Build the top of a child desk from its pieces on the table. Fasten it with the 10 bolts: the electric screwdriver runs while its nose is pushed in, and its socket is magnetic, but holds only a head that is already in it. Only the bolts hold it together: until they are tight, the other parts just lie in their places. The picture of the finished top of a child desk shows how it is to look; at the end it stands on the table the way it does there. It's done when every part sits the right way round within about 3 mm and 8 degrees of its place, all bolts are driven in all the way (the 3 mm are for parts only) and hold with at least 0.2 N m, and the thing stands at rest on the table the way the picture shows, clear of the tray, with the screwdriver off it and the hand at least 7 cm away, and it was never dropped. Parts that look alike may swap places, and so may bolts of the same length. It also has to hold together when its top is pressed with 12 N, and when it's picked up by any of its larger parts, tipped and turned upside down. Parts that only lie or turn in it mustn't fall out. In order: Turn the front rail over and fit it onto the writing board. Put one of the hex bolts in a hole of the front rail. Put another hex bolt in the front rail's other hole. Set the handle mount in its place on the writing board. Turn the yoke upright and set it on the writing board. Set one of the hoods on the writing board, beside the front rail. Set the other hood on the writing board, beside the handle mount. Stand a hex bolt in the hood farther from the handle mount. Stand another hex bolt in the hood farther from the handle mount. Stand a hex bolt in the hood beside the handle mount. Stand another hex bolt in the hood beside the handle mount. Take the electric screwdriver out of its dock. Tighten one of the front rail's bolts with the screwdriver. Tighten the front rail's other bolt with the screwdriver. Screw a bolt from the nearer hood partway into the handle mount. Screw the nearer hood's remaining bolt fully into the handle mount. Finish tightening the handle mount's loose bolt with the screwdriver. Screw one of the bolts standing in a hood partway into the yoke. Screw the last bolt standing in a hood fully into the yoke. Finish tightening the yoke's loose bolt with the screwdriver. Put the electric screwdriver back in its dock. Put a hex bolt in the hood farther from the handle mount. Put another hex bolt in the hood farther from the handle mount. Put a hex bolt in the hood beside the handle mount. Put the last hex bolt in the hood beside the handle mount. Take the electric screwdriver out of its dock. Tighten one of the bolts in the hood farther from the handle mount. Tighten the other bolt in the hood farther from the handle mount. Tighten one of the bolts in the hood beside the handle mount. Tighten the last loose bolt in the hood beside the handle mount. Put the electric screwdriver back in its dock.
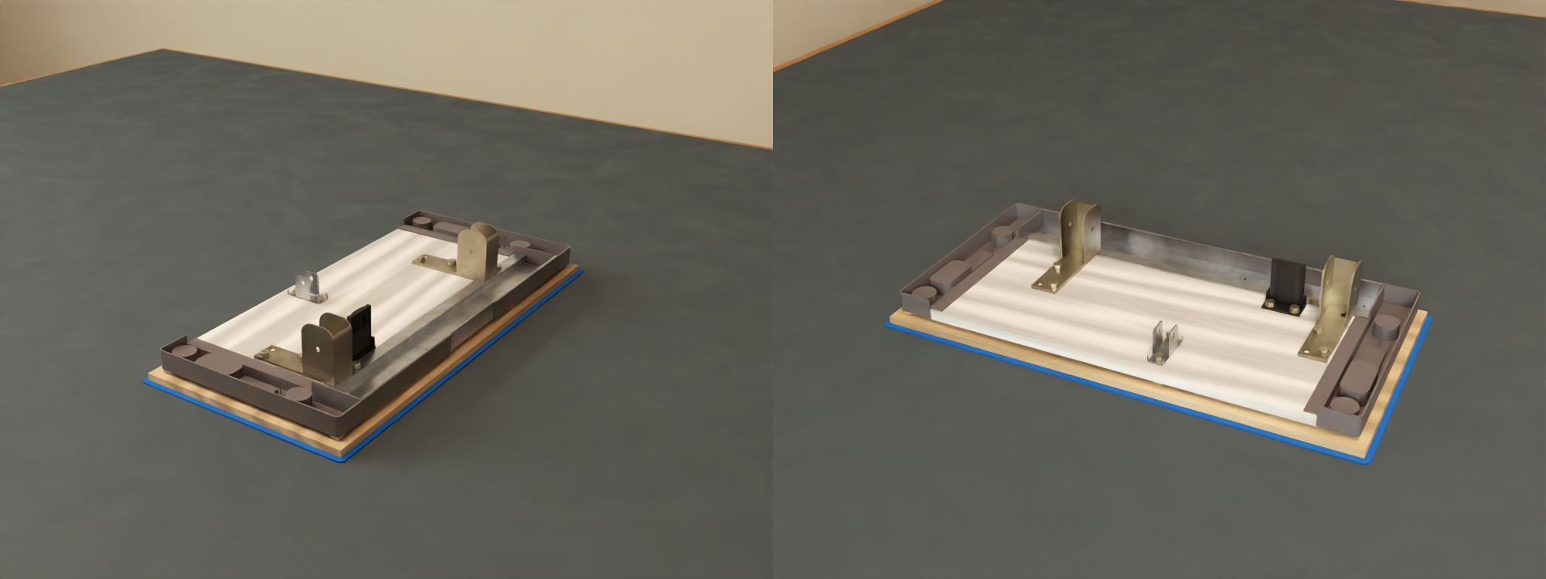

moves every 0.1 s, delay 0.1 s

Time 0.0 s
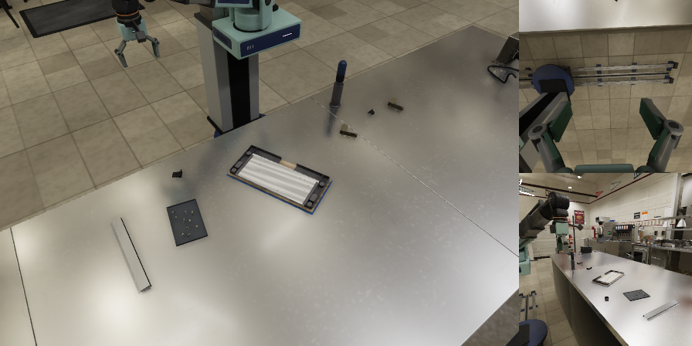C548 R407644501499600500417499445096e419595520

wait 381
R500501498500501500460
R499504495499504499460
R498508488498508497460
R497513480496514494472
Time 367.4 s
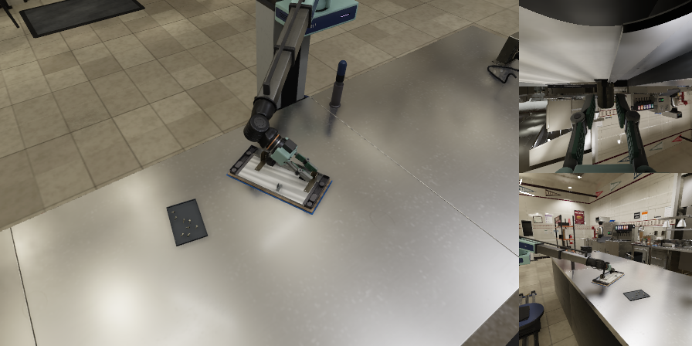C548 R541708438577545454551501586032e505678487

R500493500
R500497500
hold
hold
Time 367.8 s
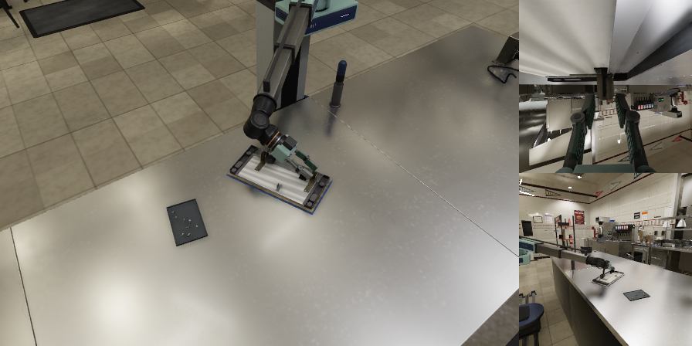C548 R541706438577545454551501586032e505677487

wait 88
R500496500
R500492500
R500487500
R500483500
R500483500
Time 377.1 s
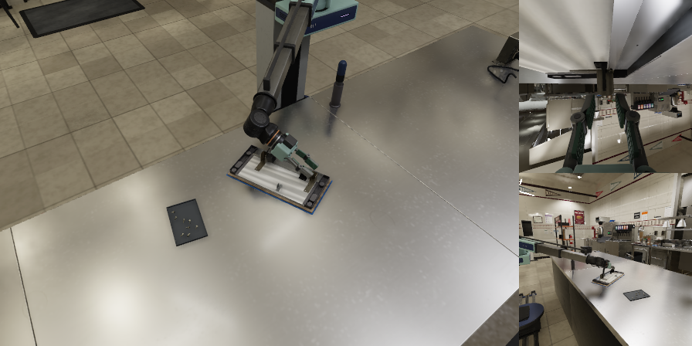C548 R541702438577545454551501586032e505674487

R500485500
R500491500
hold
hold
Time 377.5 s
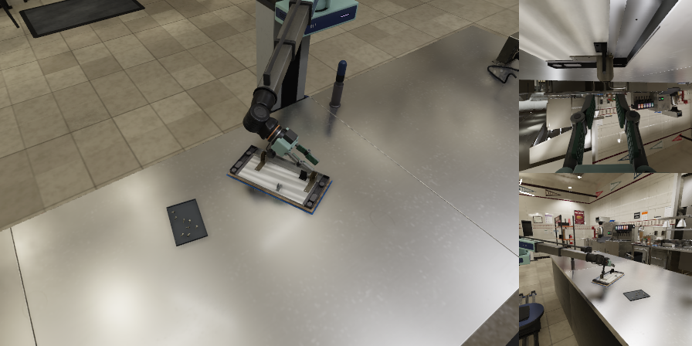C548 R541699438577545454551501586032e505670487

hold
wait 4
B500496500
B500490500
B500483500
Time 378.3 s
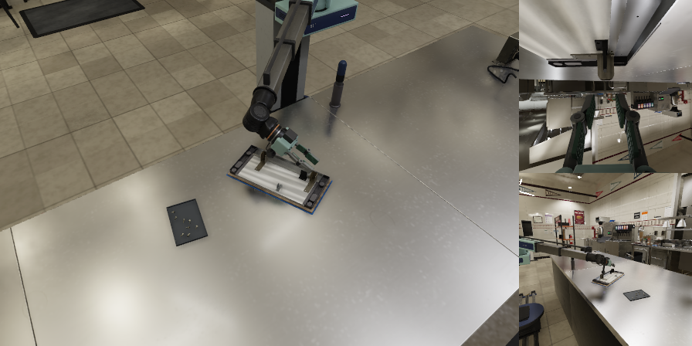C548 R540698437577545454551501586032e503670487

B501476500
R500500500 B501470500
B500464500
B501458500
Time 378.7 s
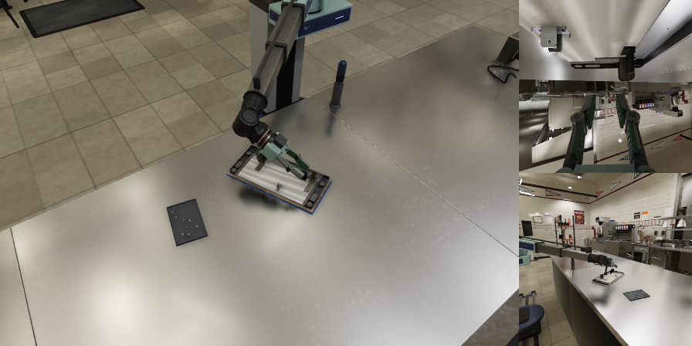C548 R530698430577545454551501586032e493670480

B502452500
B501448500
B501443501
B501439501
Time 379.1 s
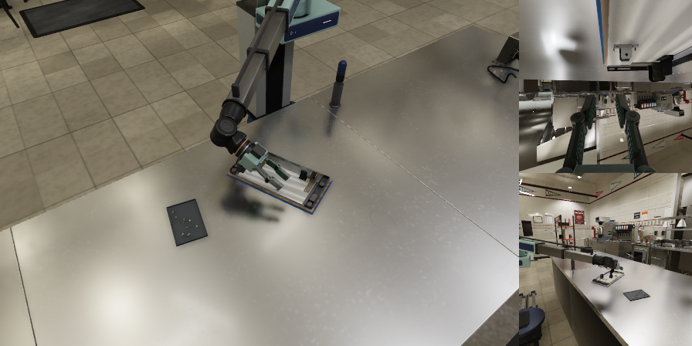C548 R512698418577545454551501586032e475670467

B501435500
B501433500
B502430500
B502428500
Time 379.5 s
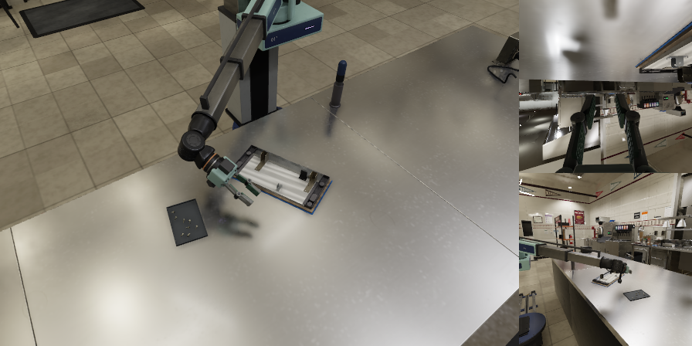C548 R488698401577545454551501586032e451670451

B501427500
B501426500
B501426501
B501427501
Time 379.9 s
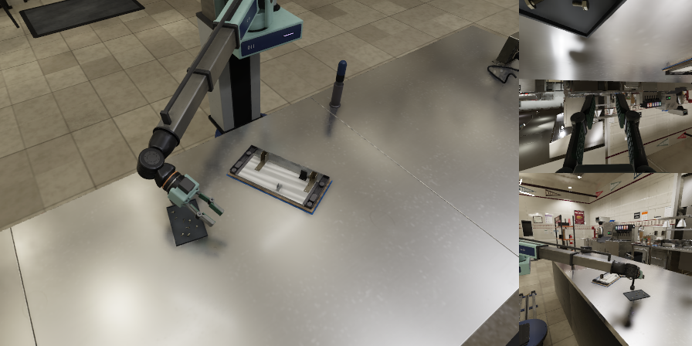C548 R462699384577545454550501586032e425670433

B502428500
B502430500
B501432500
B501435500
